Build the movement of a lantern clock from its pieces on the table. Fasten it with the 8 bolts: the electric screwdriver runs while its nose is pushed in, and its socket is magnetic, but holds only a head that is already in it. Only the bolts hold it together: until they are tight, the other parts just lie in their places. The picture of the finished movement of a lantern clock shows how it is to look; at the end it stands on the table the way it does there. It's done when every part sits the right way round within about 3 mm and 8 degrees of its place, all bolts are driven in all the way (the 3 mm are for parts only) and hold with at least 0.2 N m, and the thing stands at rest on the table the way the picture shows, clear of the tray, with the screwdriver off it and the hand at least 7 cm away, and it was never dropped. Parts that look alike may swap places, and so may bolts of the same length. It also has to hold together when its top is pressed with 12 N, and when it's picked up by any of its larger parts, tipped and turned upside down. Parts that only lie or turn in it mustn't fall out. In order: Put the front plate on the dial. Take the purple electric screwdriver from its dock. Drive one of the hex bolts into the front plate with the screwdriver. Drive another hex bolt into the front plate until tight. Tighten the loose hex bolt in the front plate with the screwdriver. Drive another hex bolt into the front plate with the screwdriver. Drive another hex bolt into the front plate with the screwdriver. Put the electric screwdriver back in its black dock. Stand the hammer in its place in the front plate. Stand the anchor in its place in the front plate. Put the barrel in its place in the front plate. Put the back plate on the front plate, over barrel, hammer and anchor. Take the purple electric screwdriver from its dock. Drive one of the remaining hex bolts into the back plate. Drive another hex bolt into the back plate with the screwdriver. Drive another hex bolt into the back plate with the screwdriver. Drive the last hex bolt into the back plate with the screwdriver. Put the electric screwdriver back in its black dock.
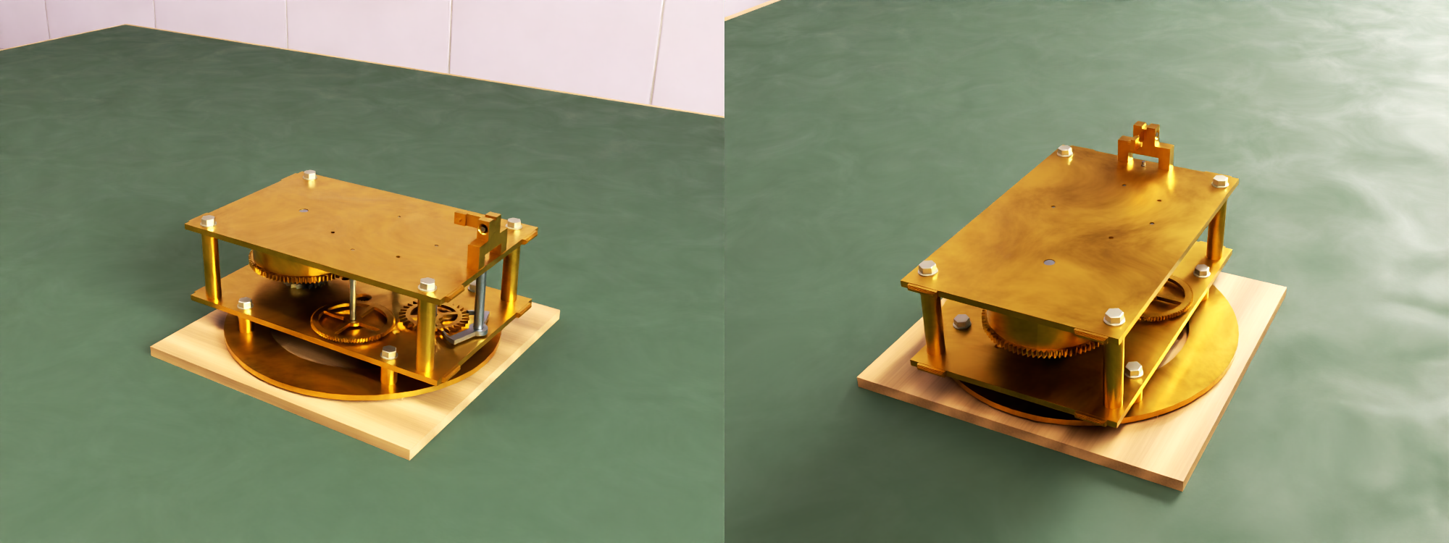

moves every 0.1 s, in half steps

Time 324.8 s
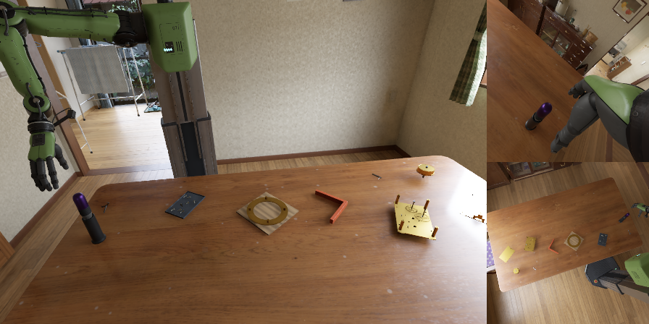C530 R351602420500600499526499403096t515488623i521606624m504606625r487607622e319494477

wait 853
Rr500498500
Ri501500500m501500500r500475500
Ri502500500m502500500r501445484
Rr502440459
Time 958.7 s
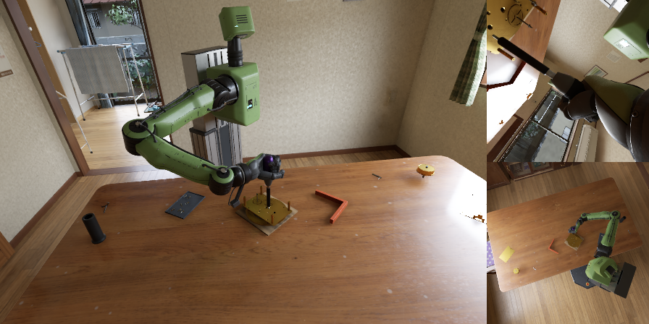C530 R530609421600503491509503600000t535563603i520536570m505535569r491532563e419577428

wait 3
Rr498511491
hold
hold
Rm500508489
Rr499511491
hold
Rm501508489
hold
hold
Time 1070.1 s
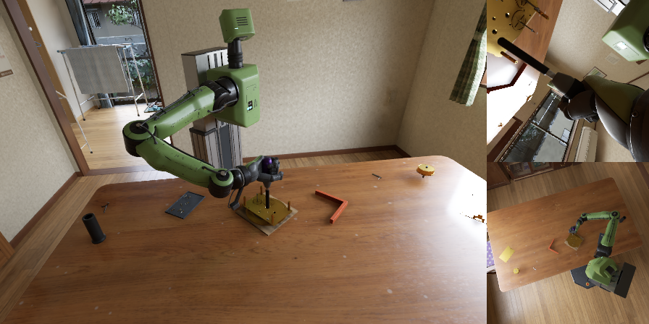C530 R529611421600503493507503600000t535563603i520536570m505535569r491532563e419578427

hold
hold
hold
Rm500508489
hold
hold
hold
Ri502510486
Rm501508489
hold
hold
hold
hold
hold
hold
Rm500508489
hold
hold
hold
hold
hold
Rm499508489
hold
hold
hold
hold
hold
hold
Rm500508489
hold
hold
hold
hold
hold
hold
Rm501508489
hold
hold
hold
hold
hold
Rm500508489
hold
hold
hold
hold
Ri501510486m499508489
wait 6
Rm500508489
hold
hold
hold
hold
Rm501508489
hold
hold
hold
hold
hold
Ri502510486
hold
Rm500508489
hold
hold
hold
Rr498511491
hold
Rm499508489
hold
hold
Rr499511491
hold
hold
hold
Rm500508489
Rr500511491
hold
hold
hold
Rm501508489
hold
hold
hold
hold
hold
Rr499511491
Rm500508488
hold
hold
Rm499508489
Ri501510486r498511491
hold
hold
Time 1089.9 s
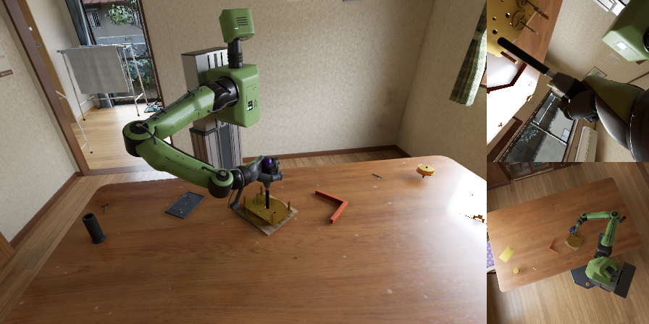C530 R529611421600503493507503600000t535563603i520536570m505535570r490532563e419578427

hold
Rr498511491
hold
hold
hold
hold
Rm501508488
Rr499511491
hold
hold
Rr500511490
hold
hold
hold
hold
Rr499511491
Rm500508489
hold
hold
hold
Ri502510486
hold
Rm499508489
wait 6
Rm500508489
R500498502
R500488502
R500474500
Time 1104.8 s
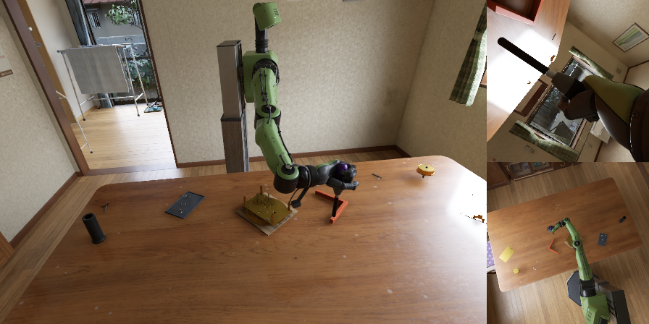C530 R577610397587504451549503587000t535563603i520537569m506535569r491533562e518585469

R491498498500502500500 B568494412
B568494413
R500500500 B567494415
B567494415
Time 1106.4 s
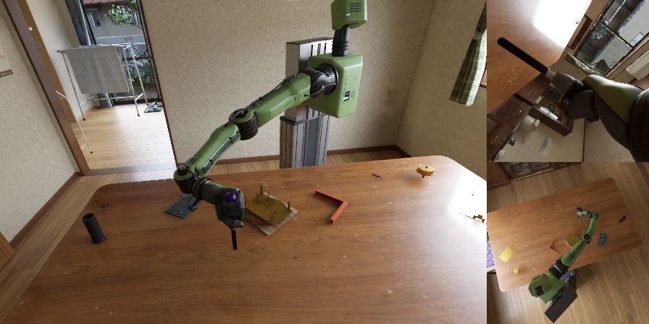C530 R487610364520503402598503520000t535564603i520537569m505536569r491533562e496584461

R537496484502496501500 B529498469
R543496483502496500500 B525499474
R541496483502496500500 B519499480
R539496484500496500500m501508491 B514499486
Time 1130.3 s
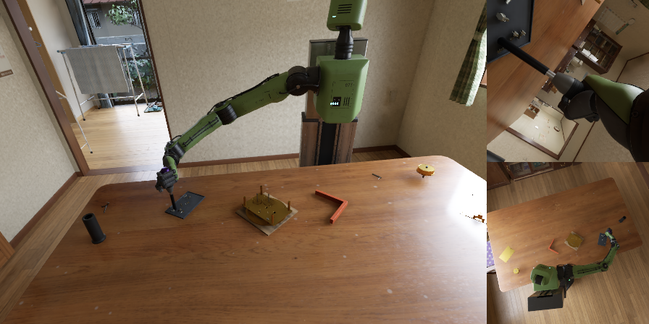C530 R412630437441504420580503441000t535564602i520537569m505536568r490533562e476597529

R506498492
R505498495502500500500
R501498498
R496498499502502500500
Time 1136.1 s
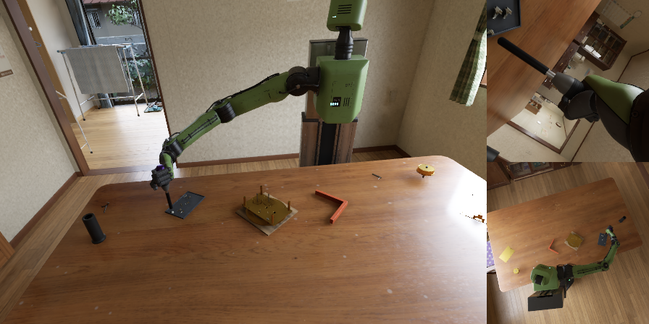C530 R410624433437504423578503437000t535564602i520537569m505536568r490533562e475594528

Rm499508490
hold
hold
hold
Rr500511492
Rm500508490
hold
hold
hold
hold
Ri502509489
hold
Rm501508490
hold
Rr498510492
Ri501509488
hold
hold
Rm500508491
hold
hold
Rm499508490
hold
hold
Rr499511492
hold
hold
Rr500510492
hold
Rm500508490
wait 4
Rr499510492
Rm501508490
hold
hold
hold
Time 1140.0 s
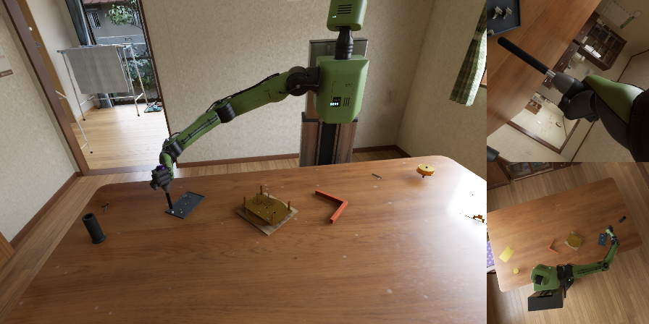C530 R410624433437504423578503437000t535564602i520537569m506536568r491533562e475594528

hold
Ri501508487
Rm500507490r498510492
hold
hold
Rm499508490
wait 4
Rr499510492
R501500504
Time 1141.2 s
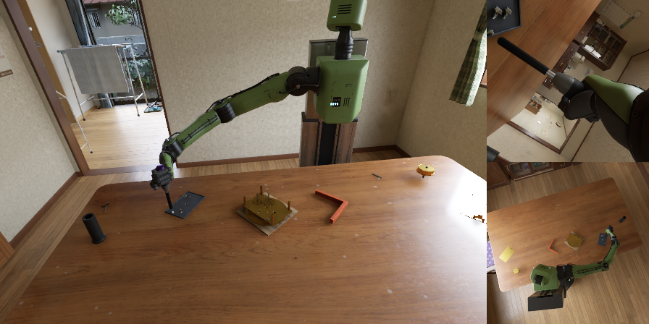C530 R410624433437504423578503437000t535564602i520537568m505536568r490533562e475594528

R500504506i501509488
R499510513m500508490r500510492
R498514517502498500500
R500516515502500500500
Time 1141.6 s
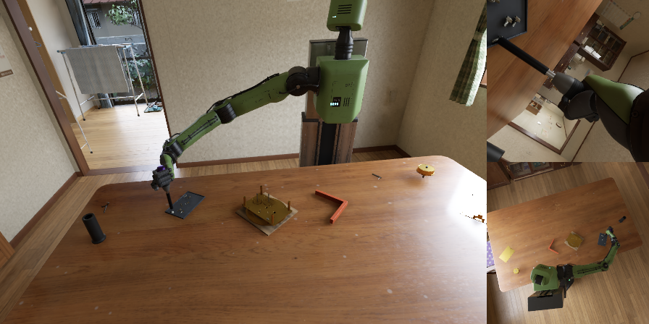C530 R409627436437504422578504438000t535564602i520537568m505536568r491533562e476595528

R500516506502502500500
R500512502500504500500m501508491
R500508498500504500500
R500504498
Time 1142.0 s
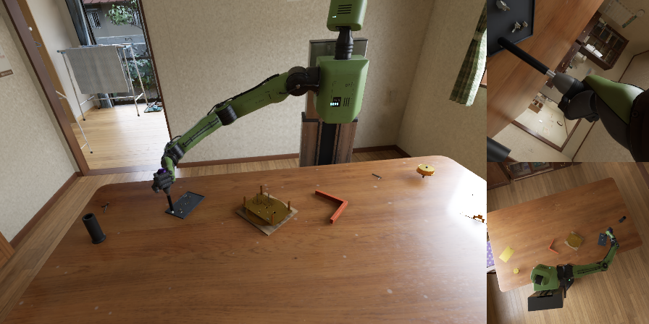C530 R409630436435504424576504435000t535564602i520537568m506536568r491533562e476597528

R499500496502502500500
R499500496502504500500
R498500499
R499498502m500508490
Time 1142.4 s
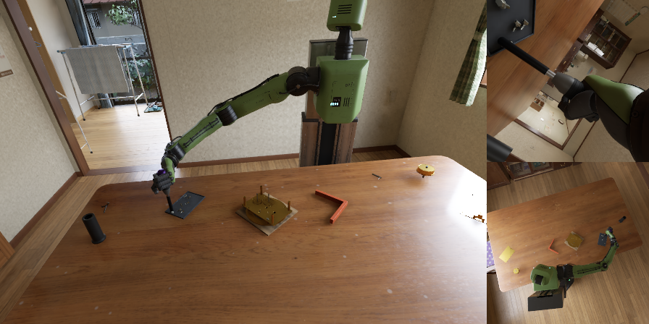C530 R408630436434504425575504434000t535564602i520537568m506536568r491533562e477598528

R499494504500498498500
R501488504500496498500i502509488
R502480501502494500500r499510492
R504476493502496500500m499508490
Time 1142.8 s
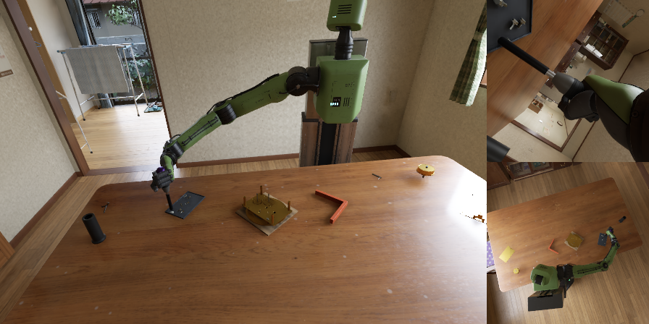C530 R408628436436505423577504436000t535564602i520537568m506536568r491533562e476596528

R506476484
R504482483
R503486489
R503492495r498510492
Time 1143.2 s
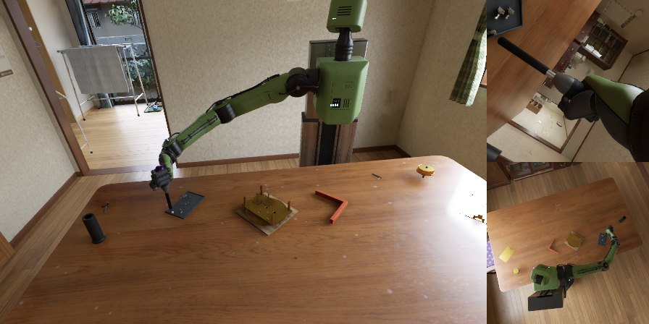C530 R409625433436505423577504437000t535564602i520537568m505536568r491533562e475595528

R502494500500502500500i501509488
hold
hold
hold
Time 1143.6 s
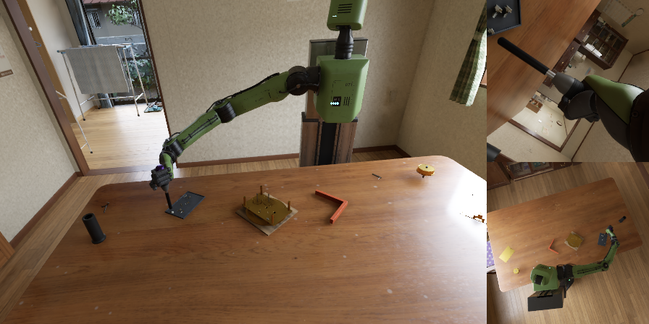C530 R409624433436504424577503436000t535564602i520537568m505536568r490533562e475594528

hold
hold
Rm501508491r499511492
hold
R500498500
hold
Rr499511492
hold
hold
Rm500508490
hold
hold
hold
Rm499508490
hold
hold
Rr500511492
hold
hold
hold
hold
Rm500508490r499510492
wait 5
Rm501508490r498510492
hold
hold
hold
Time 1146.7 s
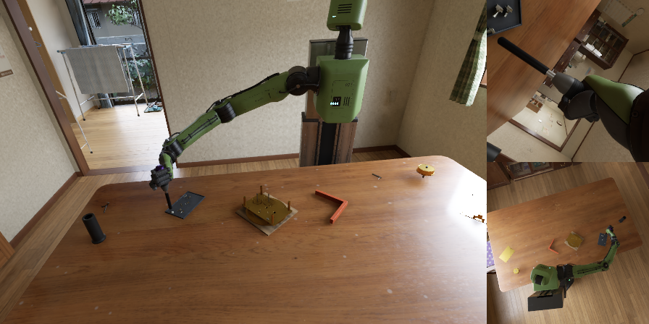C530 R409624433436504424576504436000t535564602i520537568m505536568r490533562e475594528

hold
hold
hold
Rm500508490
hold
Rr499511492
hold
Rm499507490
hold
hold
hold
Rr500510492
hold
Rm500508490
hold
hold
hold
hold
Rr499510492
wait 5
Rm501508491
Rr498510492
hold
hold
hold
Rm500508490
Ri501509489
hold
Rr499511492
hold
hold
Rm499508490
Ri501509488
hold
Rr500510492
hold
hold
hold
Rm500508490
hold
hold
Rr499510492
hold
hold
Rm501508490
hold
hold
hold
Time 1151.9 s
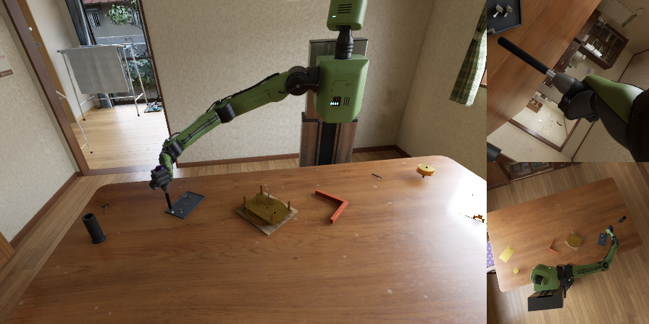C530 R409624433436504424576504436000t535564602i520537569m506536568r491533562e475594528

hold
R504500499
R508504498502498500500m500508490
R516508498502494500500r498510492
R524512498502492500500
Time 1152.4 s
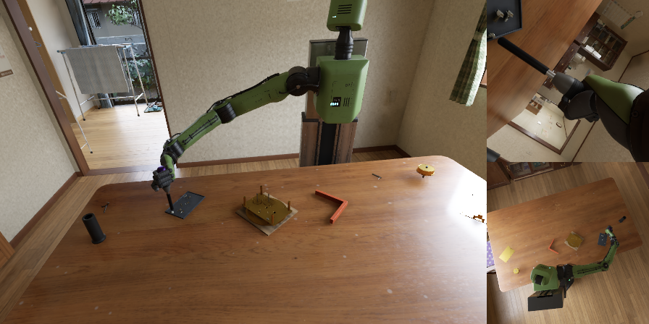C530 R411626433438505422578504438000t535564602i520537569m506536568r490533562e475595528

R522514498500494500500
R514514498m499508490
R506514500500502498500i502508488
R500512502501504498500r499510492
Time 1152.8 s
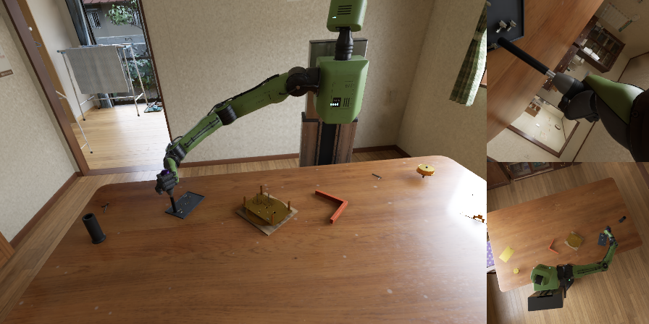C530 R413629432438504421579503438000t535564602i520537569m505536568r490533562e476597528

R497508505502504500500
R493502506
R493500506500502500500
R491498506500504500500
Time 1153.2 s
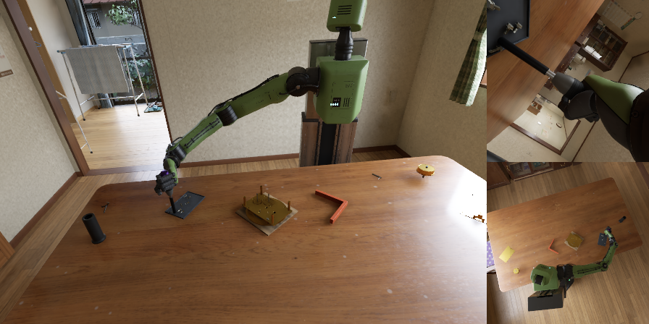C530 R412631434437504423577504437000t535564602i520537569m505536568r490533562e477598528

R491498506m500508490r500510492
R491496506502504500500
R493496506
R495498505
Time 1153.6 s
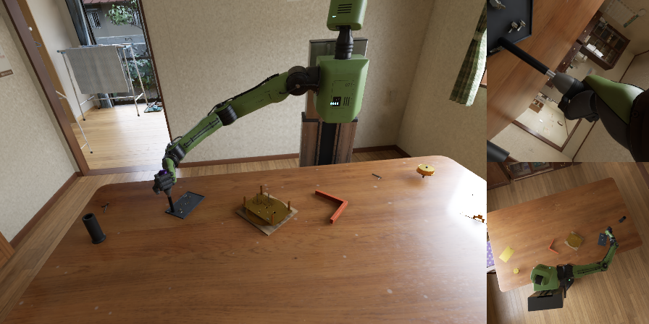C530 R410630435435504424576504435000t535564602i520537569m505536568r491533562e477598528

R495500505i501508488
R495498503
R499494502m500508490
R504490501500498500500
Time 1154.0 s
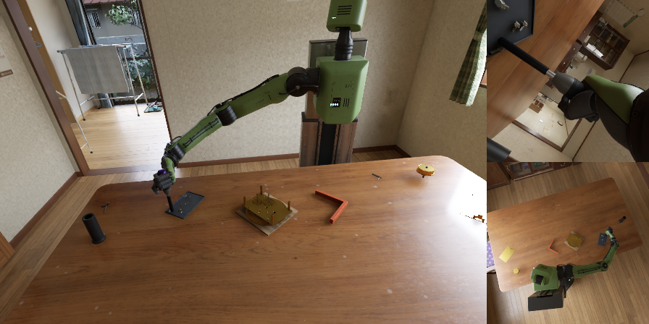C530 R409630436435504424576504436000t535564602i520537569m505536568r491533562e476598528

R504486499
R500480498502498500500
R489478499501502498500r499510492
R482480501500506498500
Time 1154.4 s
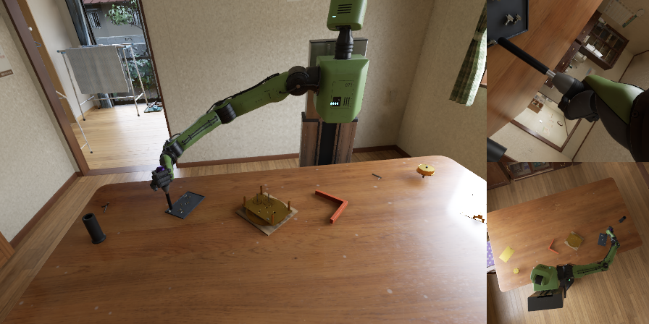C530 R408627435435505424576504435000t535564602i520537569m505536568r491533562e476595528

R480484501500508500500
R485488500
R494494500502504500500
hold
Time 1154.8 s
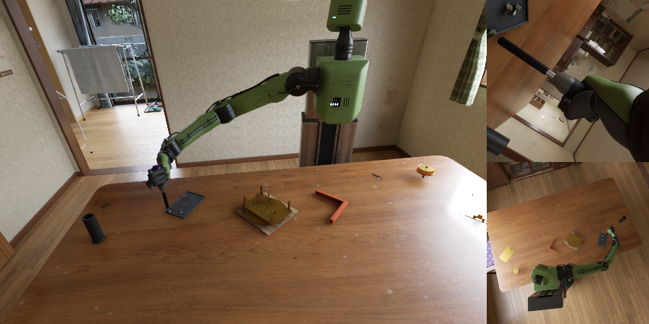C530 R405625435432505427574504432000t535564602i520537569m505536568r491533562e475595527

hold
Ri501508487m501507490r498510491
hold
hold
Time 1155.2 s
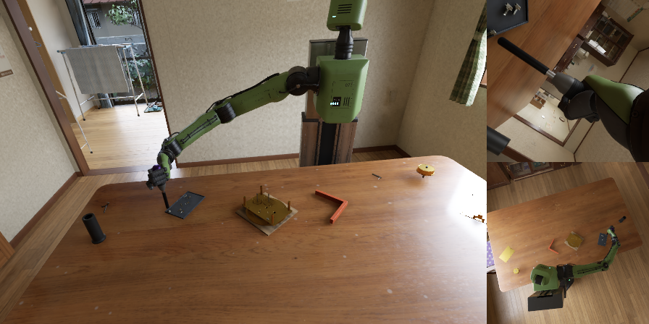C530 R405625435432504427573504432000t535564603i520537568m506536568r490533562e475595527

hold
hold
Rr499511492
Rm500508491
hold
hold
Ri501509488
hold
hold
Rm499508490r499511492
hold
hold
hold
hold
hold
hold
Rm500508491
hold
hold
Rr500511492
hold
hold
hold
Rm501508490
hold
Rr499511492
hold
hold
Rm500508490
Rr498511492
hold
hold
hold
Ri501509489m499508490
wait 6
Rm500508490
Rr499510492
hold
hold
Rm501508490
Ri502509488
Rr500510492
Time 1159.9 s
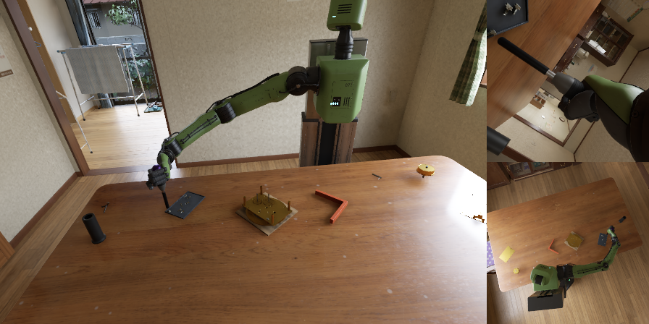C530 R405625435432504427573504432000t535564603i520537569m506536568r491533562e475595527

hold
hold
hold
hold
Rm499508490
Ri501509488
hold
Rr499510492
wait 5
Rr498510492
hold
hold
hold
Rm500507490
hold
hold
hold
Rm501508490r500510491
hold
hold
hold
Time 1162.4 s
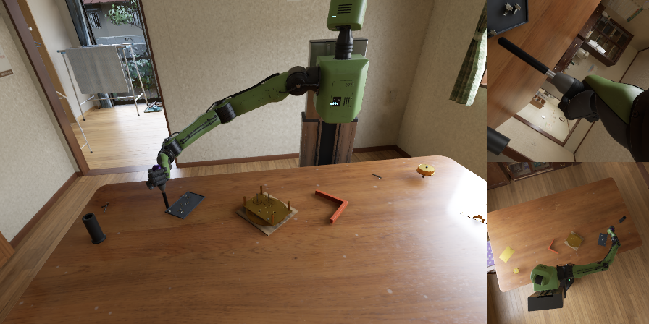C530 R405625435432504427573504432000t535564603i520537568m506536568r491533562e475595527

hold
hold
Ri501508487m500508490r499511492
hold
hold
Rm499508490
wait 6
Ri501509488r498510492
hold
Rm500508490
hold
hold
Rr499511492
hold
hold
hold
hold
Rm501508490
hold
hold
Rr500511492
hold
hold
hold
Rm500508491
hold
Rr499511492
Rm499508490
hold
hold
Rr498510492
hold
hold
hold
hold
hold
Rm500508490
hold
hold
R500492502r500511492
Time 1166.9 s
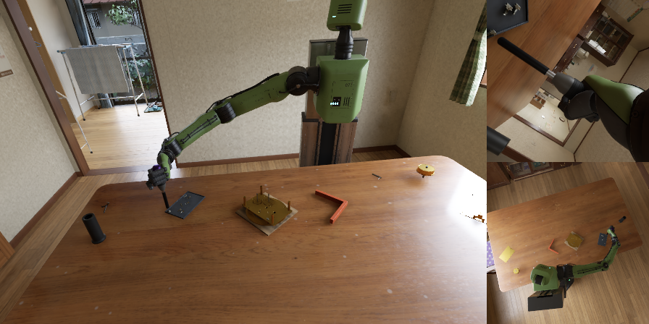C530 R405625435432504427573504432000t535564603i520537568m505536568r490533562e475595527

R500484502
R500480502m501508490
hold
R502496500
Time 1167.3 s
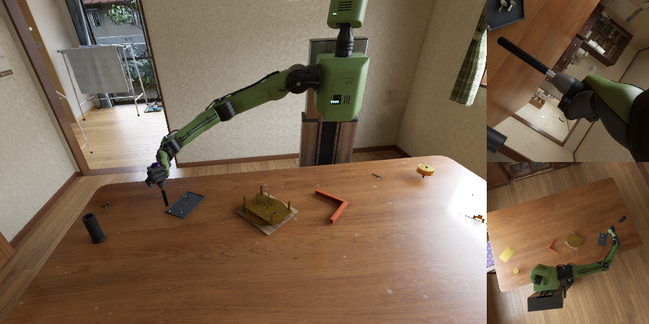C530 R405622436432504426574504432000t535564603i520537568m506536568r491533562e475592527

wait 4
Rm500508490
Rr498510492
Ri501509489
Rm499508490
hold
